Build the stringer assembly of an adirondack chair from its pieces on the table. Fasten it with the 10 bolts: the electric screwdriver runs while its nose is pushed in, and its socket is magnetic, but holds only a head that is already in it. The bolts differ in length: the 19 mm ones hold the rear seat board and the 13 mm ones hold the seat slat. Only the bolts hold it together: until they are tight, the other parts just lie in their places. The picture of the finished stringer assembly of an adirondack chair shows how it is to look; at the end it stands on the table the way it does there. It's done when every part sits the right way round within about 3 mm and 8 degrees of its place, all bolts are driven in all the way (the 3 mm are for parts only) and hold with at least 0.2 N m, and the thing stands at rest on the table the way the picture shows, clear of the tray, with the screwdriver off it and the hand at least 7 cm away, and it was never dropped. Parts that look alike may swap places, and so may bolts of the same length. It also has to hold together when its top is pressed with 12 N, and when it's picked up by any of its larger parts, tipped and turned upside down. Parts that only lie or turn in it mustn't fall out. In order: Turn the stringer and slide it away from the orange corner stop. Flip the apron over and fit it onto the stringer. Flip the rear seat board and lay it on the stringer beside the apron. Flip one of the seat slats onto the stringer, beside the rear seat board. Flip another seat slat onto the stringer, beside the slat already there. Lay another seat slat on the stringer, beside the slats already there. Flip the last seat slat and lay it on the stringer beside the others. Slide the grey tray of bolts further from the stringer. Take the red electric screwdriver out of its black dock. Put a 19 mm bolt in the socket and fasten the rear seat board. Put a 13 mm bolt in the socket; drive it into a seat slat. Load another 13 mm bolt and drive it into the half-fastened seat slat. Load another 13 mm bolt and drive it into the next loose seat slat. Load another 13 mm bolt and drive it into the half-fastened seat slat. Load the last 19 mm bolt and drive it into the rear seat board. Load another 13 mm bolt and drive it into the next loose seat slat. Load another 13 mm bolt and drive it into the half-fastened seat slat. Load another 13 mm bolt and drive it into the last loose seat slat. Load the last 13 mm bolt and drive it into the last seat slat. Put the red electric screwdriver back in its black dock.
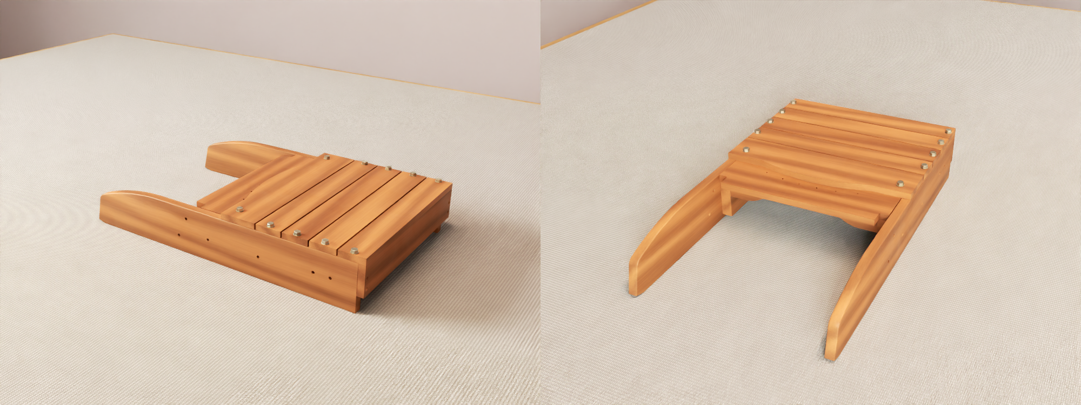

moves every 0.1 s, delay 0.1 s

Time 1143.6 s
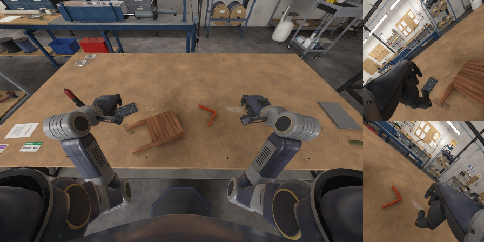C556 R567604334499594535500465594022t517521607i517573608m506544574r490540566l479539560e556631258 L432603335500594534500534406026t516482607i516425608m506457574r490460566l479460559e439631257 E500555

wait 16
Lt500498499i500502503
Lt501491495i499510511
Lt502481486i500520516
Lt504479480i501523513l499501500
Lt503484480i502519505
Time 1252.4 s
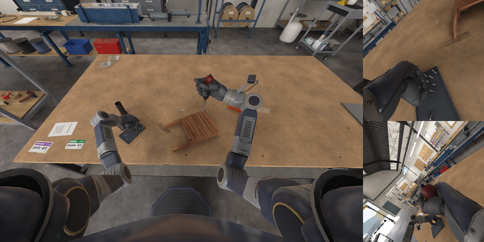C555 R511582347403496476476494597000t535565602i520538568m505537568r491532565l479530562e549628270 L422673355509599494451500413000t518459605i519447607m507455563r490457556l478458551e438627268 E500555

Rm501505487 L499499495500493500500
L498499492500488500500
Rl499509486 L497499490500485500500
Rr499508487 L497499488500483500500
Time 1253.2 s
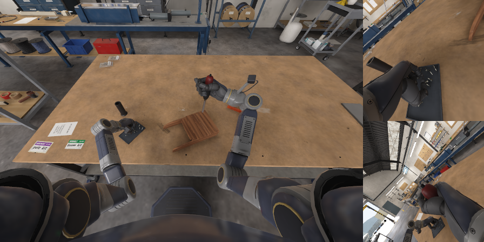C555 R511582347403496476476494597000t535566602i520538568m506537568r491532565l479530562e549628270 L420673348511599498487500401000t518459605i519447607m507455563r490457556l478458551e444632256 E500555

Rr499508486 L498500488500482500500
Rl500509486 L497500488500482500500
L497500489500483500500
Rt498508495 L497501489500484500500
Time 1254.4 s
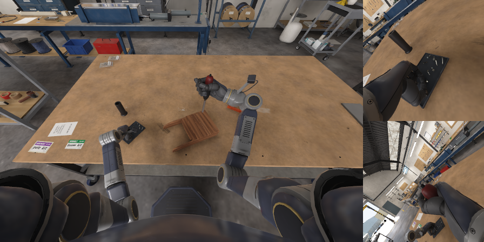C555 R511582347403496476476494597000t535565602i520538568m505537568r491532564l479530562e549628270 L417675339510599504536500407000t518459605i519447607m507455563r490457556l478458551e449633241 E500555

hold
Lt500497498i500503498
Rm500506487 Lt500499500i500501500
Lt500501500i500499500
Lt500502500i500498500
Rt499508495 Lt500503500i500497500
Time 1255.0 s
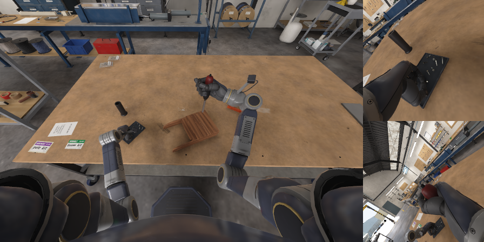C555 R511582347403496476476494597000t535565602i520538568m505537568r491532564l479530562e549628270 L417676339510599503536500407000t518460606i519446608m507455563r490457556l478458551e449633241 E500555

Rm501506487r500509487 Li500497500m500501503r500501502l500501502
Lt500503500i499497500m500501506r500501504l501502503
Lm500500507r500503505l501502506
L500498499t500502501m500500506r500501506l500501503
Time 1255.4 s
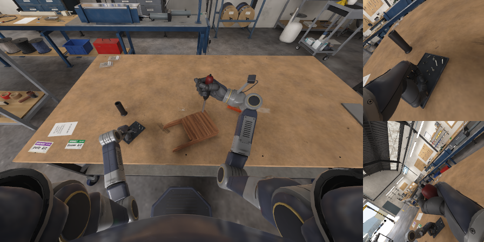C555 R511582347403496476476494597000t535565603i520538568m506537568r491532564l479530562e549628270 L417676339510599503536500407000t518463606i519443607m507456565r490458558l478459553e449633241 E500555

L500494499m500500505r500500504
L500491499m500501504r500499503l500500502
L500490499m500500502r500500502
L500492500m500500502r500500502
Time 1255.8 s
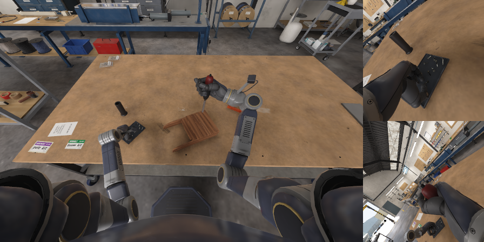C555 R511582347403496476476494597000t535565603i520538568m506537568r491532564l479530562e549628270 L417674339510599503536500407001t517465607i518442607m507456573r490459563l478460556e449633241 E500555

L500495499l500500502
Rm500505487 L500498499r500500501
Rr499509488
hold
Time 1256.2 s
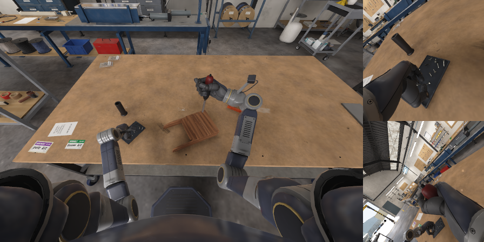C555 R511582347403496476476494597000t535565603i520538568m506537568r491532564l479530562e549628270 L417672339510599503536500407001t518465607i518442607m507457574r490459566l478461559e449633241 E500555

hold
hold
hold
hold
Rt499508494
Rm499506487
hold
hold
Rt498508495r499509488
hold
hold
Rm500505487
hold
hold
hold
Ri502508486m501506487
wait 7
Ri501508487m500506487
hold
hold
hold
hold
hold
hold
Rt499508495m499505487 L500499499500499500500
L502499500501496500500
L504499501501492500500
L506498503500484500500
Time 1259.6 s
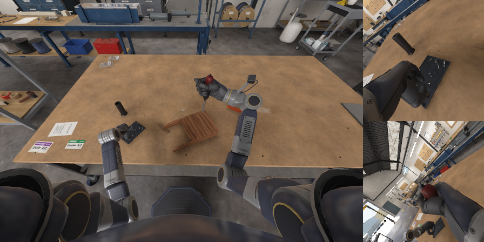C555 R511582347403496476476494597000t535565602i520538568m505537568r491532565l479530562e549628270 L418672340510599505540500408001t518465607i518442607m507457574r490459566l478460559e449633241 E500555

L509498505499476500500
L513498507499471500500
Rm500506487 L514498508500467500500
L512497508501468501500
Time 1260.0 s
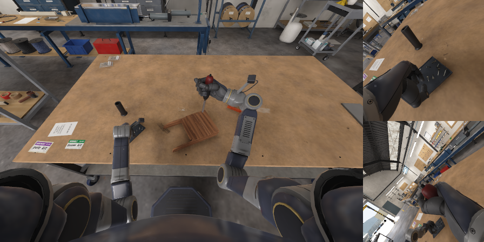C555 R511582347403496476476494597000t535565602i520538568m505537568r491532565l479530562e549628271 L422671342508599507570499429001t518465607i518442607m507457574r490459566l478460559e449633242 E500555

L510497506501472501500
L508498504500479500500
L505498503500487500500
Rl500509486 L502499501500493500500
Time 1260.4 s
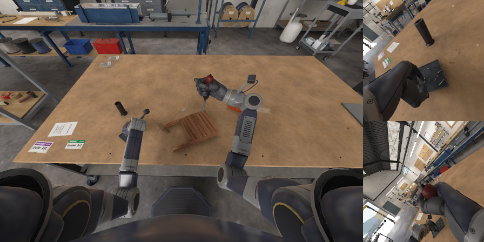C555 R511582347403496476476494597000t535565602i520538568m505537568r491532565l479530562e549628270 L425670345504599510591501459001t518465607i518442607m507457574r490459566l478460559e449633250 E500555

Rm501506487
L500499499
Rt498508494
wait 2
Ri501508487
Rl499509486
hold
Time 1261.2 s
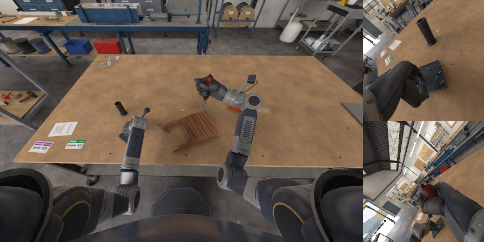C555 R511582347403496476476494597000t535565602i520538568m506537568r491532565l479530562e549628270 L426670345503599510593501463001t518465607i518442607m507457574r490459566l478460559e449633252 E500555

Rm500505487
Rt499508495
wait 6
Rm499506487
hold
hold
hold
hold
hold
Rm500506487
hold
Rt498508495
hold
hold
Rm501506487
Rr499509489
hold
hold
Rt499508495
Rr499508487
hold
hold
Rm500506487
hold
hold
Rr499508486 L501500502
L502501505
L504504509
L506506514
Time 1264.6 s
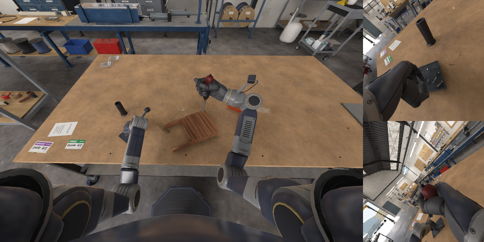C555 R511582347403496476476494597000t535565603i520538568m506537568r491532565l479530562e549628270 L426670347503599510593501463001t518465607i518442607m507457574r490459566l478460559e449632253 E500555

L506507514
L504508510
L502508504
Rm499506487 L501506501
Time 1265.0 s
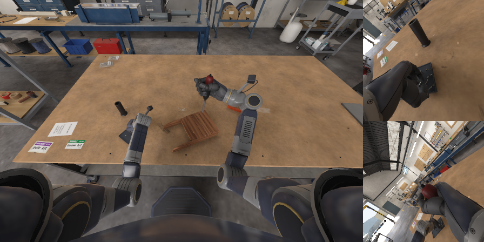C555 R511582347403496476476494597000t535565603i520538568m506537568r491532564l479530562e549628270 L428674352503599510593501463001t518465607i518442607m507457574r490459566l478460559e449631258 E500555

L500504499
L500503499
Rt498508494 L500503499
Lt500502501
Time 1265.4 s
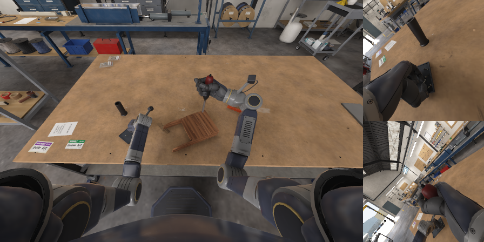C555 R511582347403496476476494597000t535565603i520538568m505537568r491532564l479530562e549628270 L428676353503599510593501463000t517463605i518442607m507457574r490459566l478460559e449631259 E500555

hold
Rm500506487r500509487 Lt500503502
hold
Rt499508495 Lt500501501
Lt501499500i501503499m500500498r500500499l501500499
Rm501506487 Lt501496499i501505498m500500497r500500497l501500497
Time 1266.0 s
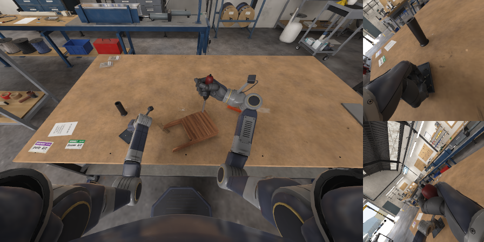C555 R511582347403496476476494597000t535565602i520538568m505537568r491532564l479530562e549628271 L428676353504599510593501463000t517463605i518442607m507457574r490459566l478460559e449631259 E500555

Lm500500497
L500502498i500503499m500500497r500500497
Lt500498500i500502500m500500497r500500497l501500498
Lm500500497l501499498
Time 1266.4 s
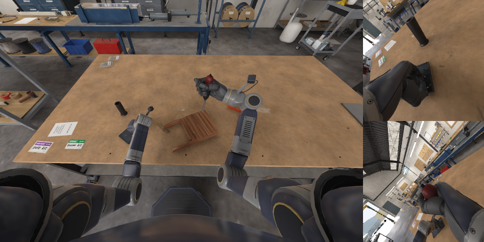C555 R511582347403496476476494597000t535565602i520538568m506537568r491532564l479530562e549628270 L428676353504599510593501463000t518460604i519446606m507456570r490460562l479460556e449631259 E500555

Rr499509487 Li500503499m500500497r500500497l500499498
Lt500497499m500500497r500500497l500500498
Lm500500497l500500498
Rl499509487 Lm500500497r500499497l500500498
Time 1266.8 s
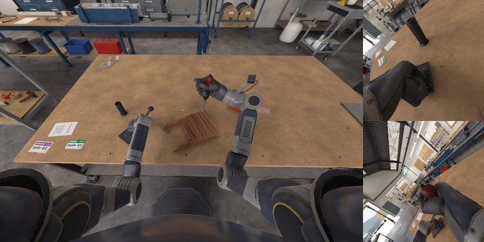C555 R511582347403496476476494597000t535565602i520538568m506537568r491532564l479530562e549628270 L428676353503599510593501463000t518460604i519446606m507456567r490460559l479460554e449631259 E500555

R500499499m500505487 Lt500499500i500502500
Lm500499499r499498499l500499500
Lm500499501r499499501
Lt500498500
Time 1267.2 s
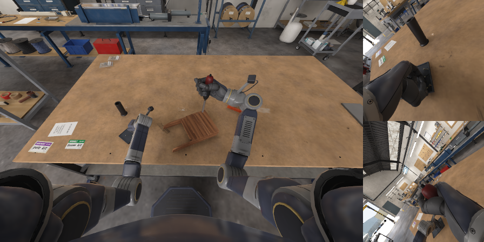C555 R511582347403496476476494597000t535565602i520538568m506537568r491532564l479531562e549628271 L428676353503599511593501463000t518460605i519446607m507456564r490458557l479459552e449631259 E500555

Ll500500501
Rl499508486 L499500498r500500501
L499498498m499500501
Rm499506487r499509488 L499494498
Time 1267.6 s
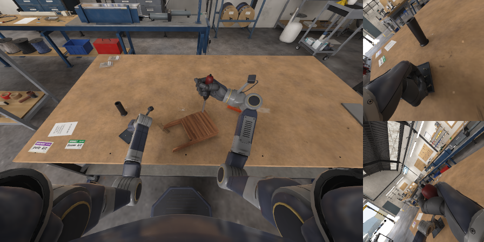C555 R511582347403496476476494597000t535565602i520538568m506537568r491532564l479531562e549628271 L428676353503599510593501463000t518459605i519446607m507455565r490458558l478459553e449631259 E500555

L500491499t501498499i501503498
L500491499t501497499
L500494499t501496498i501504498m500500499r500500499l501500499
Rl500509486 L500497499m500500498r500499498
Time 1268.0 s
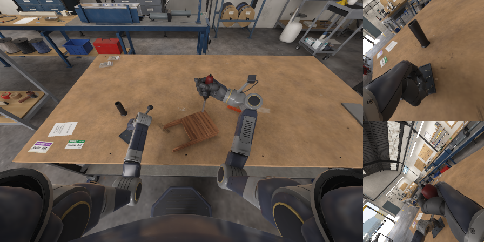C555 R511582347403496476476494597000t535565602i520538568m505537568r491532564l478531562e549628270 L428673353503599510593501463000t518459605i519446607m506455566r490458559l478459553e449631259 E500555

Ll500500498
Rm500505487 Lm500500498r500499498
Ll500499499
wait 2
Rm501506487 L500499499
L500497499501501499500
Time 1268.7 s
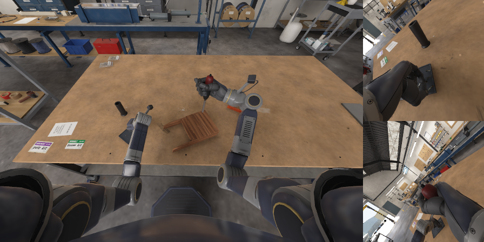C555 R511582347403496476476494597000t535565602i520538568m505537568r491532564l479531562e549628270 L428672353503599510593501463000t518459605i519446607m506455563r490457556l478458551e449631259 E500555

Rl499508485 L499495499503502498500
L498492498505503498500
L498489498506504497500
L499487497507506496500
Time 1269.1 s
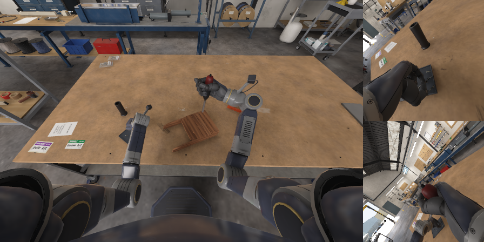C555 R511582347403496476476494597000t535565602i520538568m506537568r491532564l479530562e549628270 L428670353506599514592500461000t518459605i519446607m506455563r490457556l478458551e449632256 E500555

L499485497509508495500
L498482497511509494500
Rl500509486 L498480498512509493500
Rm500506487 L499480497512510492500
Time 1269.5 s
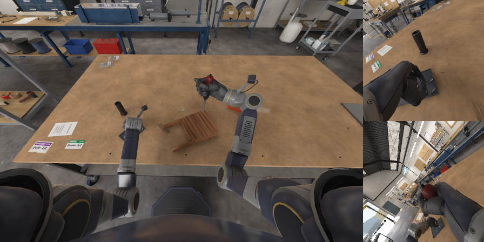C555 R511582347403496476476494597000t535565602i520538568m506537568r491532564l479530562e549628270 L428664353515595526587499450000t518459605i519446607m506455563r490457556l478458551e448633249 E500555

R499499499 L500480497512511491500
R495499499 L500481497512510491500
R490498499 L502482498512510490500
R485498499 L503483498512510489500
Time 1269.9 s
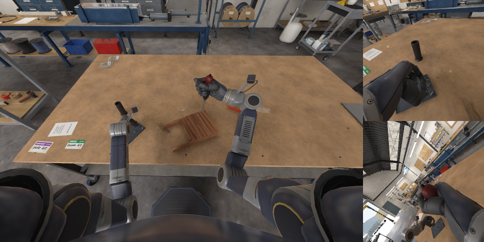C555 R510582347403496476476494597000t535565602i520538568m506537568r491532564l479531562e549628270 L429655352532587538578499437000t518459605i519447607m506455563r490457556l478458551e449633242 E500555

R479497500 L503484498511511489500
R472497500 L504485498511511489500
R466496500 L506486498510510489500
R460496499 L507487498510510488500
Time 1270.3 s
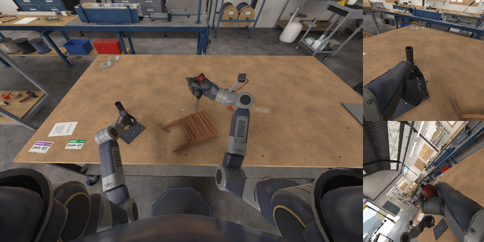C555 R501581347403496475476494597000t535565602i520538568m506537568r491532564l479531562e547628270 L431648352551573545567499426000t518459605i519447607m506455563r490457556l478458551e450633239 E500555

R456496500m499506487 L508487499509511487500
R452496501 L510488499509511487500
R451495501500501500500 L511490499508511487500
R452495500 L512490499507511486500
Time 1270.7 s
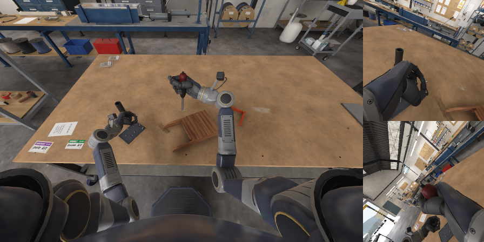C555 R482580348403496475475494597000t535565602i520538568m505537568r491532564l479531562e543627270 L435642352570555545554499416000t518459605i519447607m506455563r490457556l478458551e450633240 E500555

R455496500 L512490499507510486500
R459497500 L513492499507510486500
R464499500501501500500t498507495m500506487 L515493500506511486500
R468501500 L516494500505511486500
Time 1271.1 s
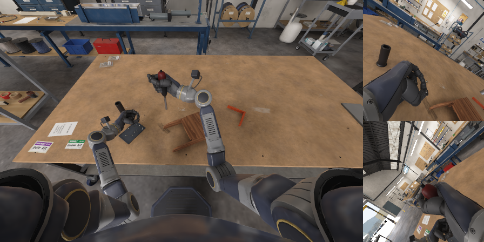C555 R462578348403495475476494597000t535565602i520538568m505537568r491532564l479531562e538625272 L441638352586534537540499408000t518459605i519447607m506455563r490457556l478458551e449633244 E500555

R473502500l499508486 L517495499505511486500
R479503499 L518496499504510485500
R484504499m501506487 L519497500503510485500
R489504499t499507496 L520498500503510486500
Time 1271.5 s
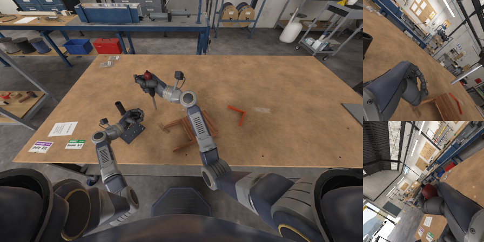C555 R449580348403495476476494597000t535565602i520538568m505537568r491532564l478530562e534624273 L449635352596512524524499403000t518459605i519447607m506455563r490457556l478458551e448633248 E500555

R493504499 L519498500503510487500
R495504499 L517499499502509488500
R496502499l500509486 L515499499501507490500
R498501498 L513499499501506492500
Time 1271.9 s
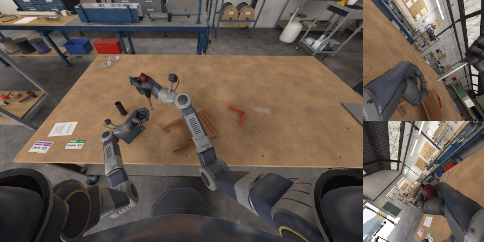C555 R445582348403495476476494597000t535565602i520538568m506537568r491532564l478530562e532623273 L457634352599491510510500400000t518459605i519447607m506455563r490457556l478458551e447632253 E500555

R499500498r499509489 L510499499501505494500
L507499499500503496500
R501499499 L505499499500502497500
hold
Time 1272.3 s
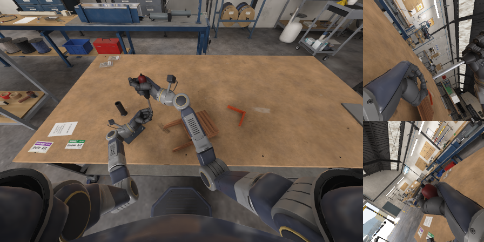C555 R444583348403495476476494597000t535565602i520538568m506537568r491532564l479530562e532623273 L461633352598481502502500400000t518459605i519447607m506455563r490457556l478458551e446632256 E500555

Rm500506487
Ri502508487
Rt499508495
Lt501494497i501506497
Lt501489494i502510494m500500501r500500501l500501501
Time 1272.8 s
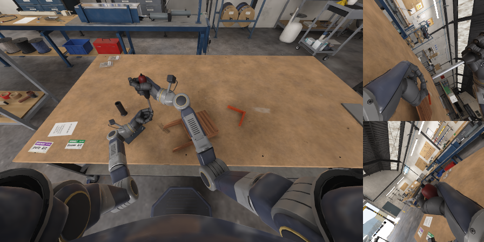C555 R444583348403495476476494597000t535565602i520538568m506537568r491532564l479530562e532623273 L461633352598480501501500400000t518459605i519447607m506455563r490457556l478458551e446632256 E500555

Lt502485490i503514490
Ri501508487 Lm501500500r500500499
Lt502484490i503515490r500500499l500500499
hold
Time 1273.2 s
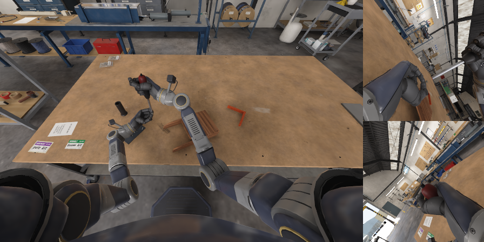C555 R444583348403495476476494597000t535565603i520538568m506537568r491532564l479530562e532623273 L461633352598480501501500400000t518459606i519447607m507456564r490457557l478459552e446632256 E500555

Rt498508494 Lm500499499
Re506500505
hold
Rm499506487 Ll501499500
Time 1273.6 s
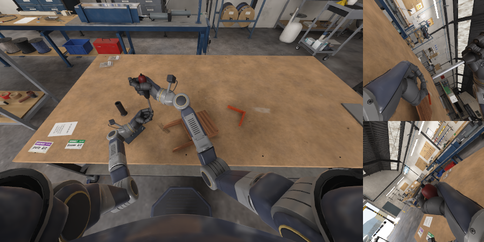C555 R444583348403495476477494597000t535565602i520538568m506537568r491532564l479530562e533623274 L461633352598480501501500400000t518459606i519447608m507455563r490457556l478459551e446632256 E500555

hold
hold
hold
hold
Rm500506487
hold
hold
hold
hold
Rt499507496m501506487
hold
hold
hold
hold
hold
hold
hold
Rm500506487
Rt498508495
Ri501508487
hold
hold
hold
hold
Rt499508494
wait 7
Rm499506487l499508486
hold
hold
Rt498507495
hold
R502501498m500506487
R502503498t499507496
R503504498l500509486
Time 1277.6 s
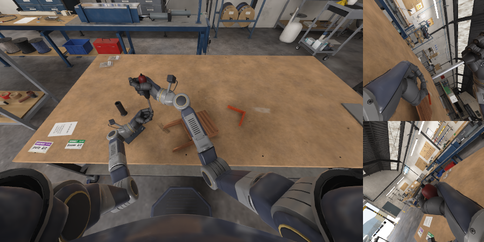C555 R444583348403495476476494597000t535566601i520538568m505537568r491532564l478530562e534624274 L461633352598480501501500400000t518459606i519447608m507455563r490457556l478458551e446632256 E500555

R503505497
R503505497m501506488
R502504498
R501503499
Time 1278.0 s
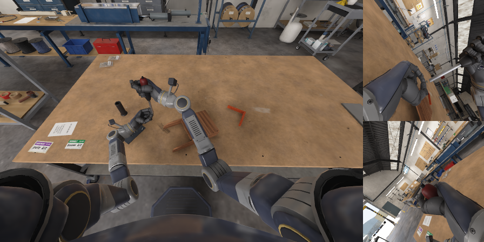C555 R445585348403495476476494597000t535565602i520538568m505537568r491532564l479530562e535625272 L461633352598480501501500400000t518459606i519447608m507455563r490457556l478458551e446632256 E500555

R501502499
R500502499
R500502498
R500502498
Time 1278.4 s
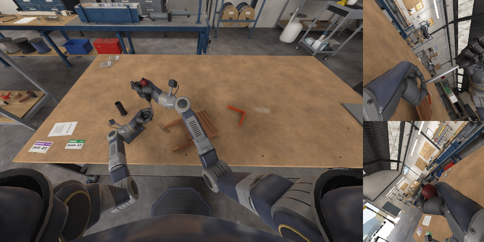C555 R445587348403495476477494597000t535565602i520538568m506537568r491532564l479530562e535625272 L461633352598480501501500400000t518459606i519447608m507455563r490457556l478458551e446632256 E500555

R499503498r500509489
Li503515489
R500502498m500506487
Rr499509489 Lt504485489
